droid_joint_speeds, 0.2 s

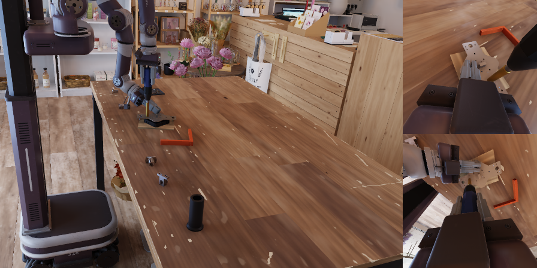R joints -8 28 39 106 4 7 -55, 360 -143 959, 0 1 -100, 86 -50 0, 32. L joints -37 78 45 63 -11 -70 -2, 410 -119 811, 59 -66 -46, -74 -67 0, 4. Torso joints 850. Base. Camera -36 -1694 1426, 36 84 -40, 93 -36 7

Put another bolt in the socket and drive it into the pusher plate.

[0.00, -0.13, -0.03, 0.08, -0.02, 0.08, 0.03, 0.75, 0.00, 0.00, 0.00, 0.00, 0.00, -0.01, 0.00, 0.93, 0.001, 0.000, 0.000, 0.00]
